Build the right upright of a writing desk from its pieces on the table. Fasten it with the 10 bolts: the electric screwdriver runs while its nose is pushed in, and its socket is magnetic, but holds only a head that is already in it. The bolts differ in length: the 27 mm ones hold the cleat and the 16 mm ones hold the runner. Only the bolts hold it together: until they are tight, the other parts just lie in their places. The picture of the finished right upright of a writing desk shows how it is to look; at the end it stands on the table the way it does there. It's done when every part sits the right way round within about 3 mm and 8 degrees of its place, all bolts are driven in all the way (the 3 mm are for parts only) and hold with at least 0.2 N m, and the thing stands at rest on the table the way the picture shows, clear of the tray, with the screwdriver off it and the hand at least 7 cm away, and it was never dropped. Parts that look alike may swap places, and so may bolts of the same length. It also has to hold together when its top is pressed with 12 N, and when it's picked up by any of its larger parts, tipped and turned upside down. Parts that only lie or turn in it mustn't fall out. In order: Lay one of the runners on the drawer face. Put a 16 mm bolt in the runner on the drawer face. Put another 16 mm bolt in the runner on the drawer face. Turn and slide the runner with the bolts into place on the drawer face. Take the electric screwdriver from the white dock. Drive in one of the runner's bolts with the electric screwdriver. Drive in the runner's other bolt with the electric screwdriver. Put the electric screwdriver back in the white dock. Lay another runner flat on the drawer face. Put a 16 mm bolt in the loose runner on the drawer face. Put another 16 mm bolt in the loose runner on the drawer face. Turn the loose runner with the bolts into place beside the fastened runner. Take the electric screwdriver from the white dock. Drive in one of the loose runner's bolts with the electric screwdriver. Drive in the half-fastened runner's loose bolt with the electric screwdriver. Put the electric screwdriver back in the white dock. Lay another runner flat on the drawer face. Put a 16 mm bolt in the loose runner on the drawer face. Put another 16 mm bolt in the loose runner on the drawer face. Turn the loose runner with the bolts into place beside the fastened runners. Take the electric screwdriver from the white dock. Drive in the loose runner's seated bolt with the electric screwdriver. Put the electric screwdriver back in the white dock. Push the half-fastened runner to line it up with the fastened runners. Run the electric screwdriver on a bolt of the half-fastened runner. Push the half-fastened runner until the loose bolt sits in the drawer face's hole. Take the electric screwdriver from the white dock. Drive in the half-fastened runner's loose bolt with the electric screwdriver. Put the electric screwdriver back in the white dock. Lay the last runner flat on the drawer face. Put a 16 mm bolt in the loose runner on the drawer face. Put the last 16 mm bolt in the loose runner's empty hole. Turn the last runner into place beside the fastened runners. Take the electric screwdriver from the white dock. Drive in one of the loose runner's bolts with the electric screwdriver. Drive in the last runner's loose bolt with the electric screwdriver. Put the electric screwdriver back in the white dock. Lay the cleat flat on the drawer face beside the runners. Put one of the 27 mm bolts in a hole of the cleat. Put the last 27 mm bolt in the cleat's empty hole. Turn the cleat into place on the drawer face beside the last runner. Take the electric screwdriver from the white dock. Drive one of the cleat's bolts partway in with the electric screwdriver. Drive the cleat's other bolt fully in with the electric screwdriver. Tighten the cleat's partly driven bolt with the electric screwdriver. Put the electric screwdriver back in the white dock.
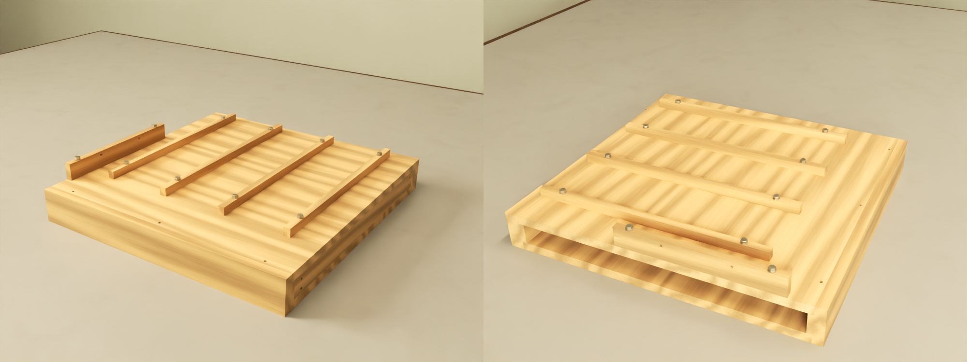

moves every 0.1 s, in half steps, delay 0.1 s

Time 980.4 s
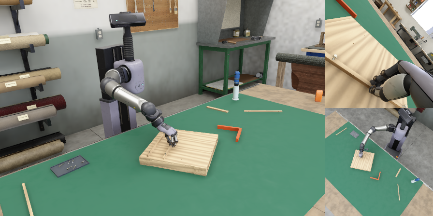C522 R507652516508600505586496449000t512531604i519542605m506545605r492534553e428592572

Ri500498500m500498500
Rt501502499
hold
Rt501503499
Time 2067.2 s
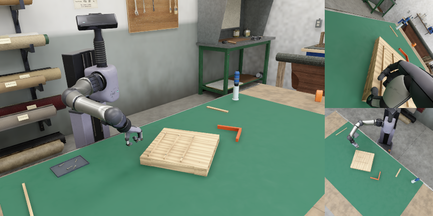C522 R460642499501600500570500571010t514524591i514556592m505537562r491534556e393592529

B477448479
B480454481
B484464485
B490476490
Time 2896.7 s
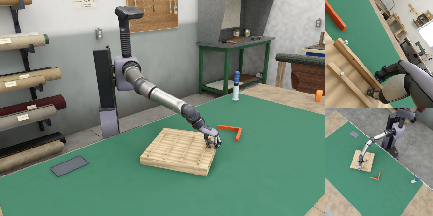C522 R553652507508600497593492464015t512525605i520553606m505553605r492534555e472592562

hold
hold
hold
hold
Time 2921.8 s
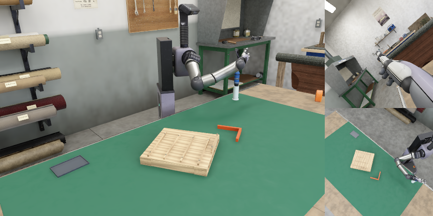C522 R634582702476492597597497523000t557578569i519567588m504571594r489563589e553615641

hold
hold
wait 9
R500510504
R498534510
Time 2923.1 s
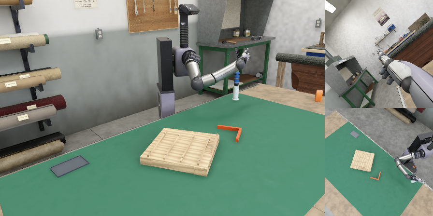C522 R634582702476492597597497523000t554580567i519568588m504571594r489566589e553615641

R498564514
R496592515
R493606514
R493608510
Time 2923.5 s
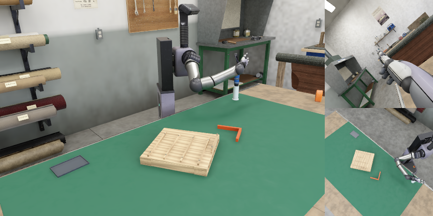C522 R633592703476492597597497523000t554580567i519568588m504571594r489566589e551618642

R494600507e480540520
R495588504
R493576503
R488560503
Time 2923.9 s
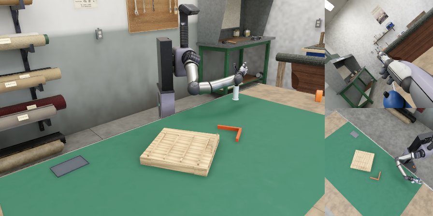C522 R633608704476491597597497523000t554580567i519568588m504571594r489566589e547624645

R482546504
R476532504
R471520504
R471510504
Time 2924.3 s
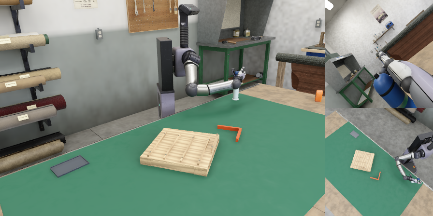C522 R630616704476492597597497523000t554580567i519568588m504571594r489566589e544627647

R473502503
R477500502
R480498500
R482498499
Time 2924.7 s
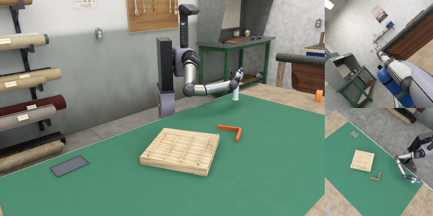C522 R626616704477492597597497523000t554580567i519568588m504571594r489566589e540627648

R487498499
hold
hold
hold
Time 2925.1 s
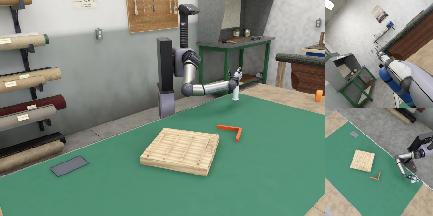C522 R624616704477492597597497523000t554580567i519568588m504571594r489566589e537627648

hold
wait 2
Ri500492496m500491496r500492496
Ri500489494m500488493r500489494
Ri500492496m500489493r500489493
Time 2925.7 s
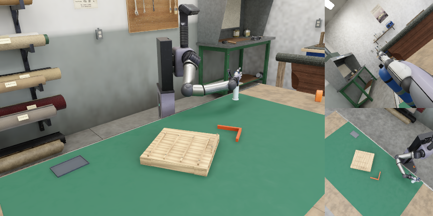C522 R623616704476492597597497524000t554580567i519566587m504569593r489564588e537627648

R502500504i500504502m500490492r500503502
R502500505m500491492
R503500507m500492491
R505500506i500497498m500498498r500497498
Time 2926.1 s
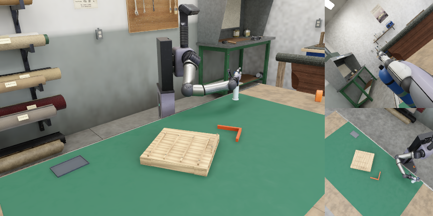C522 R624616704476492597597497524000t554580567i519563586m504555583r489560586e538627648

R505500506i500495497m500498498
R507498506i500494497m500497497r500495497
R505498506i500494497r501495497
Ri500494496m500496495r501494496
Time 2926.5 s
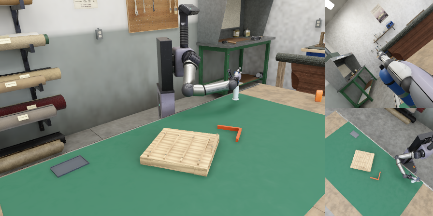C522 R624616705476492597597497524000t555580567i519560584m504552580r489557584e538627648

Ri499494496m500496495r500494496
Ri499495496r500496496
Rr500497497
Ri500496497m500497496r500497497
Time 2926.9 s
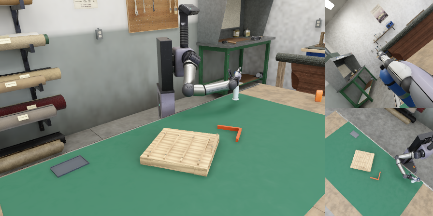C522 R625616706476492597597497523000t555580567i519554580m505550579r490551580e539627648

Ri500496497r500497497
Rm499497496r500497497
Ri500496497m499497496r500497497
R500500500i500497497
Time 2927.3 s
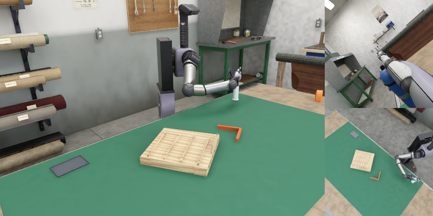C522 R625616706476492597597497523000t555580567i519551580m505548578r490548577e539627648

hold
hold
Ri500498498m500498497
hold
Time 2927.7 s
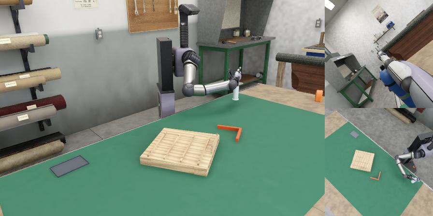C522 R625616706476491597597497524000t556580567i519551579m504547578r489547577e539627648

hold
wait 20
R500498500
R501486502e502500499
R503468501
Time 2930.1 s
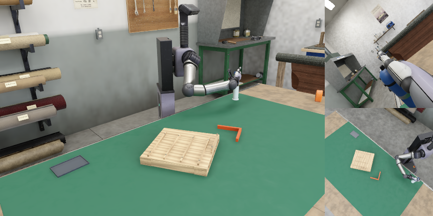C522 R625616706476491597597497524000t556580567i519550579m505547578r489547577e539627648

R501444502
R501422502
R500410504
R500404504
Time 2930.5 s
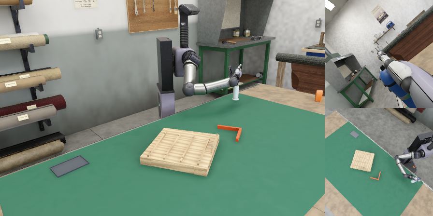C522 R625609705476491597597497523000t556580567i519550579m505546578r489546576e540625647

R501404502e519474483
R501406502499500498500
R499414503
R498428505
